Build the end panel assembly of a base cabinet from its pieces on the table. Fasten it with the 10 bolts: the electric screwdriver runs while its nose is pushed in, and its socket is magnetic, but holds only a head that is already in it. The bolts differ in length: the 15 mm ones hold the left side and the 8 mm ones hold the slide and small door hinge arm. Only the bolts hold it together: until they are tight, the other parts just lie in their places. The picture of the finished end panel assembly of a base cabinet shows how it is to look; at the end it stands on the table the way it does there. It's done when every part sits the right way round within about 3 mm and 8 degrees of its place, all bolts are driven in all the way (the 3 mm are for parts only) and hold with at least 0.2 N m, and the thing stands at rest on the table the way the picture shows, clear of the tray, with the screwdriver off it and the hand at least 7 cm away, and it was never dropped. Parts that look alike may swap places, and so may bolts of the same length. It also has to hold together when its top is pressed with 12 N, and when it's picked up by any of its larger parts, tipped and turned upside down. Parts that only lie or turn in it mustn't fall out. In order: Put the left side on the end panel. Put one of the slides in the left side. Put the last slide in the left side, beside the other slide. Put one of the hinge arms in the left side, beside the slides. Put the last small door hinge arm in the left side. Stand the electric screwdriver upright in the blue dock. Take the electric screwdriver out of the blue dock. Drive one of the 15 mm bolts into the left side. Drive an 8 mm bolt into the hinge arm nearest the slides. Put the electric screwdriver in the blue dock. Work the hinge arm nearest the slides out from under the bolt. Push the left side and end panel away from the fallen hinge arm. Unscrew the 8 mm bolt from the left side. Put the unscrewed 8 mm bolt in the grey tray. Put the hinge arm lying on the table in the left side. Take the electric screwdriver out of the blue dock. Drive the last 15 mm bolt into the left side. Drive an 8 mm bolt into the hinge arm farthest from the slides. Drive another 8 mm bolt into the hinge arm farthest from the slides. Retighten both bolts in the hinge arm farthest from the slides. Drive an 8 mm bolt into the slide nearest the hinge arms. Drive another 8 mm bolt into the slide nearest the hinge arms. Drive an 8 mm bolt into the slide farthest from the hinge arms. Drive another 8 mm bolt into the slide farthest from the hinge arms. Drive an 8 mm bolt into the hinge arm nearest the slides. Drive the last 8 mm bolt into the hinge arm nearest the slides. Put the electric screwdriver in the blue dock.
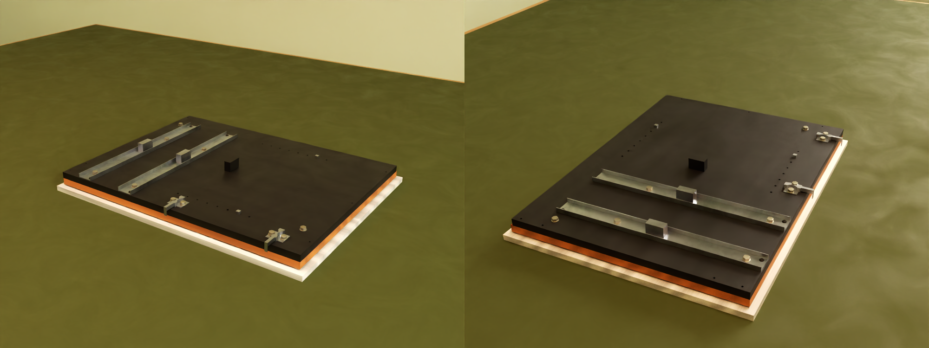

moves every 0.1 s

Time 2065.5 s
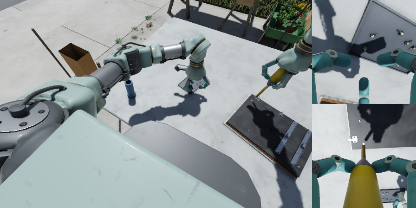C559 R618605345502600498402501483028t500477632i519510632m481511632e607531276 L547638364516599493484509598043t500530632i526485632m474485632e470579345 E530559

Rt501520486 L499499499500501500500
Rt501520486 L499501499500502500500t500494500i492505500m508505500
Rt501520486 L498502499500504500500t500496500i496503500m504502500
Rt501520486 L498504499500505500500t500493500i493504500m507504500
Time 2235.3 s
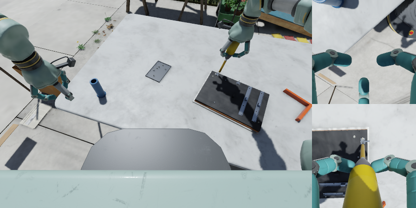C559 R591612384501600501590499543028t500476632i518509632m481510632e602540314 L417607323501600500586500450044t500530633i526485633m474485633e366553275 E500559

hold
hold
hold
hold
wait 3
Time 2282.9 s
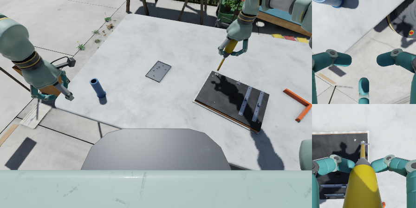C559 R589610386500600501590499543028t500476632i519509632m481510632e600540315 L417607323501600500586500450044t500530633i526485633m474485633e366553275 E500559

hold
hold
hold
hold
hold
hold
hold
hold
hold
hold
Ri477485480
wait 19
R500498498500498500500
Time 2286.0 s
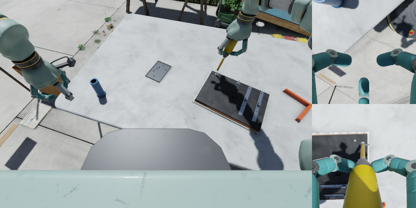C559 R589610386500600501590499543028t500476632i519509632m481510632e600540315 L417607323501600500586500450044t500530633i526485633m474485633e366553275 E500559

R501500498500493500500
R501503498500488500500
R501505498500484500500
R501506498500482500500
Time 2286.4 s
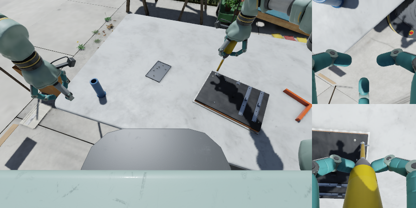C559 R589612386500600501585499553028t500476632i519509632m481510632e600541316 L417607323501600500586500450044t500530633i526485633m474485633e366553275 E500559

R500506498500482500500
R500506498500482500500
R500506499500482500500
R500506499500482500500
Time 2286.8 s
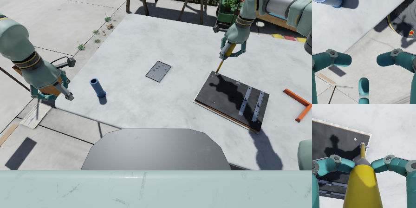C559 R589614386500600501573499568028t500476632i519509632m481510632e600542316 L417607323501600500586500450044t500530633i526485633m474485633e366553275 E500559

R500506499500484500500
R500506498501487500500
R500505498501491500500
R500504498
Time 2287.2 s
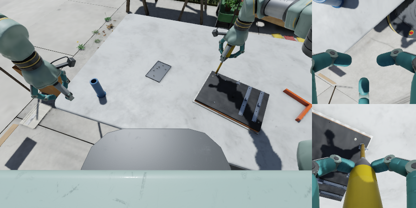C559 R589617386500600501563499577028t500476632i519509632m481510632e600544316 L417607323501600500586500450044t500530633i526485633m474485633e366553275 E500559

R500502498
R500498498500500500500t500521486
hold
Ri477484480
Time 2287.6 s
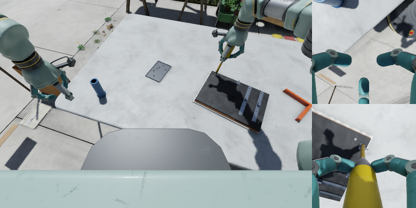C559 R589617386500600501563499578028t500476632i519509632m481510632e600544316 L417607323501600500586500450044t500530633i526485633m474485633e366553275 E500559

Rt500521485
hold
Rt500521486
hold
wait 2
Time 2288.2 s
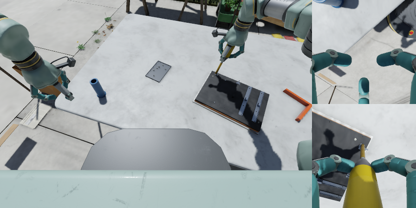C559 R589617386500600501563499578028t500476632i519509632m481510632e600544316 L417607323501600500586500450044t500530633i526485633m474485633e366553275 E500559

R500498498500507500500
R501498498500518500500
R501498498500535500500
R501499498500550500500
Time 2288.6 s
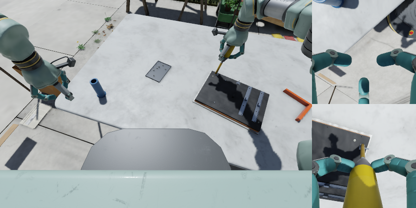C559 R589617386500600501577499563028t500476632i519509632m481510632e600544316 L417607323501600500586500450044t500530633i526485633m474485633e366553275 E500559

R500499498500548500500
hold
R500499498500502500500
R500499499500470500500
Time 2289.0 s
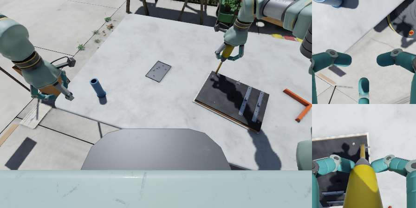C559 R589617386500600501592499538028t500476632i519509632m481510632e599544316 L417607323501600500586500450044t500530633i526485633m474485633e366553275 E500559

R500499499500447500500
R501499499500434500500
R500499498500437500500
R500499498501451500500e494494503
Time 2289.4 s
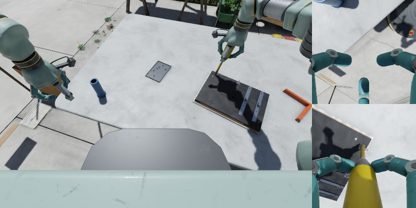C559 R589618386500600501553500585028t500476632i519509632m481509632e599545316 L417607323501600500586500450044t500530633i526485633m474485633e366553275 E500559

R500498498501470500500
hold
hold
R500497498500498500500
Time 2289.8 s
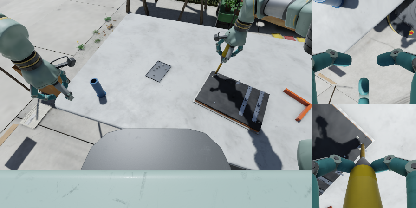C559 R589617386499600501536499593028t500476632i519509632m481509632e599542316 L417606323501600500586500450044t500530633i526485633m474485633e366553275 E500559

hold
hold
hold
hold
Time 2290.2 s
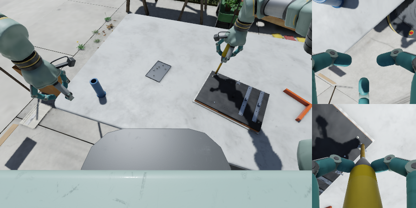C559 R589617386499600501535499594028t500476632i519509632m481509632e599542316 L417606323501600500586500450044t500530633i526485633m474485633e366553275 E500559

hold
hold
hold
hold
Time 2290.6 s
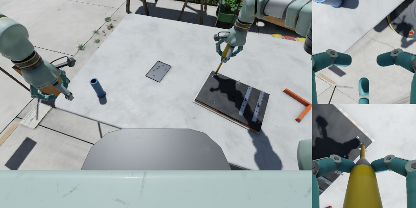C559 R589617386499600501535499594028t500476632i519509632m481509632e599542316 L417606323501600500586500450044t500530633i526485633m474485633e366553275 E500559

hold
hold
hold
hold
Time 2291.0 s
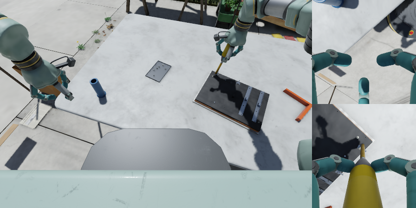C559 R589617386499600501535499594028t500476632i519509632m481509632e599542316 L417606323501600500586500450044t500530633i526485633m474485633e366553275 E500559

hold
hold
hold
hold
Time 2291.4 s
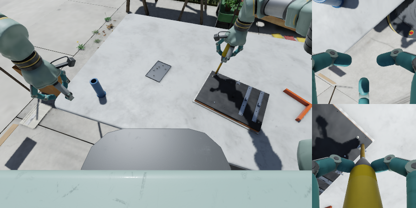C559 R589617386499600501535499594028t500476632i519509632m481509632e599542316 L417606323501600500586500450044t500530633i526485633m474485633e366553275 E500559

hold
hold
hold
hold
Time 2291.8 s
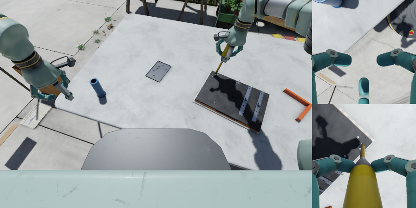C559 R589617386499600501535499594028t500476632i519509632m481509632e599542316 L417606323501600500586500450044t500530633i526485633m474485633e366553275 E500559

hold
R501498498
hold
hold
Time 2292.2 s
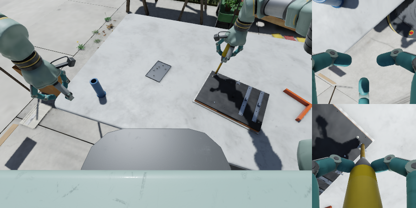C559 R589617386499600501535499594028t500476632i519509632m481509632e599542316 L417606323501600500586500450044t500530633i526485633m474485633e366553275 E500559

hold
hold
hold
hold
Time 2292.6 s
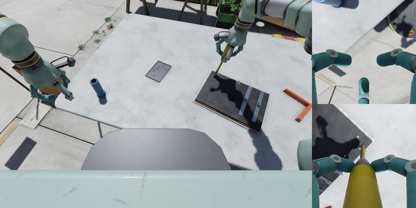C559 R589617386499600501535499594028t500476632i519509632m481509632e599542316 L417606323501600500586500450044t500530633i526485633m474485633e366553275 E500559

hold
hold
hold
Ri477484479
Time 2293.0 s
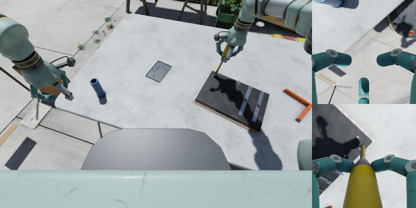C559 R589617386499600501535499594028t500476632i519509632m481509632e599542316 L417606323501600500586500450044t500530633i526485633m474485633e366553275 E500559

hold
hold
hold
hold
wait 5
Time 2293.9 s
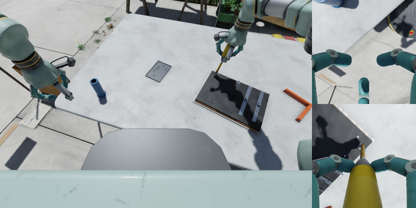C559 R589617386499600501535499594028t500476632i519509632m481509632e599542316 L417606323501600500586500450044t500530633i526485633m474485633e366553275 E500559

hold
hold
hold
hold
hold
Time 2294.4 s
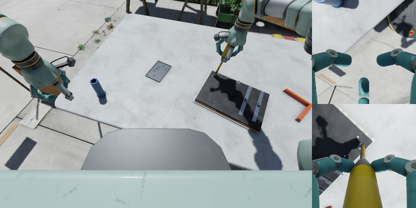C559 R589617386499600501535499594028t500476632i519509632m481509632e599542316 L417606323501600500586500450044t500530633i526485633m474485633e366553275 E500559

hold
hold
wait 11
R500500498
R500503498
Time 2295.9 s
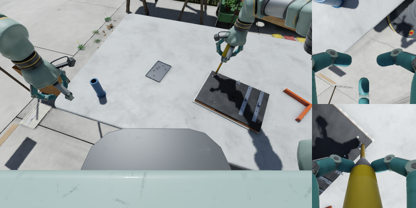C559 R589617386499600501535499593028t500476632i519509632m481509632e599542316 L417606323501600500586500450044t500530633i526485633m474485633e366553275 E500559

R500504498
R500505498
R501505498
R501505498
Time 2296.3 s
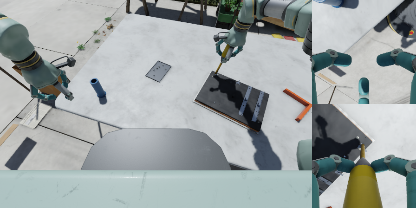C559 R589618386499600502536499593028t500476631i519509632m481509632e599543317 L417606324501600500586500450044t500530633i526485633m474485633e366553275 E500559

hold
R501504498m524484478
R501504498
R501505498
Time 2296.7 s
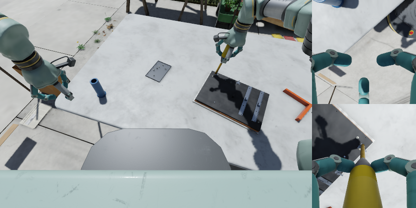C559 R589618386499600502535499593028t500476631i519509632m481509632e599543317 L417606324501600500586500450044t500530633i526485633m474485633e366553275 E500559

hold
hold
R501505498
hold
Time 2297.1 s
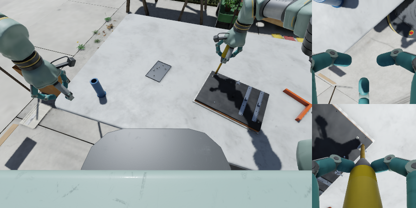C559 R589619386499600502535499594028t500476631i519509632m482510632e599543317 L417606324501600500586500450044t500530633i526485633m474485633e366553275 E500559

hold
Ri474487480
R500504499i472490480m519480479
hold
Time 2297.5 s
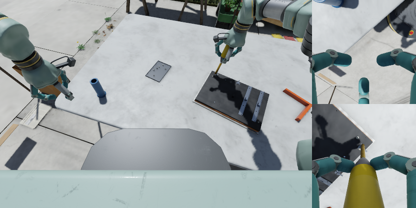C559 R589619386499600502535499594028t500476631i522506632m484512631e598543317 L417606324501600500586500450044t500530633i526485633m474485633e366553276 E500559

hold
hold
R501504498i472489480m520480479
hold
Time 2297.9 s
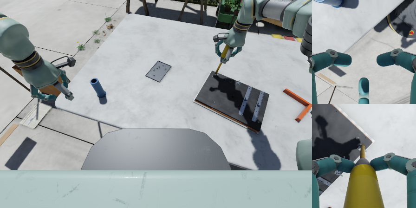C559 R589619387499600501535499594028t500476631i521507632m484511631e598543317 L417606324501600500586500450044t500530633i526485633m474485633e366553276 E500559

hold
hold
R502497498
R503486498
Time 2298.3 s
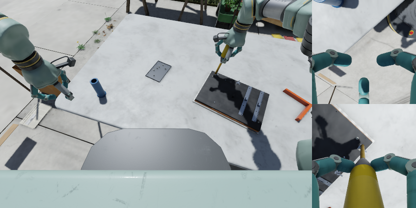C559 R589618387499600501535499594028t500476631i520508632m483511631e598543317 L417606324501600500586500450044t500530633i526485633m474485633e366553275 E500559

R503484498i473489480m521480479
R503487498501501499500i473489479
Rt500522485m522480477
Rm523482477
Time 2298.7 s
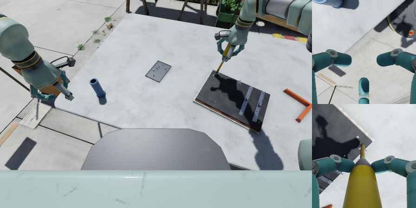C559 R584614385500600502536498593028t500476632i517511632m480508632e593539315 L412604323501600500586500450044t500530633i526485633m474485633e360551274 E500559

Ri476486479
R499494498500500500500
Ri477485480
Rm526484477
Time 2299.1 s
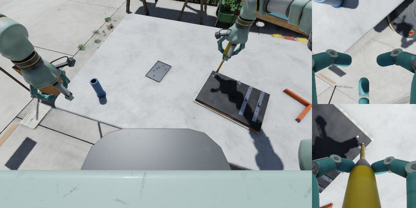C559 R589615386500600502536498593028t500476632i516511632m479507632e599540316 L417606323501600500586500450044t500530633i526485633m474485633e366553275 E500559

Ri478484480
Rm526485477
hold
Rt500521485
hold
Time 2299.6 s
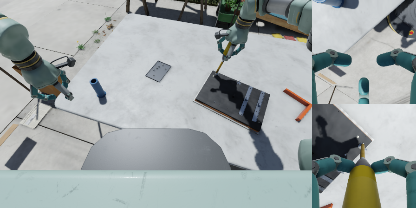C559 R589615386500600502536498593028t500476632i517511632m479508632e599541316 L417606323501600500586500450044t500530633i526485633m474485633e366553275 E500559

Ri478484480
Rm526485476
hold
Ri478483480
Rm526486477
hold
Rm526486477
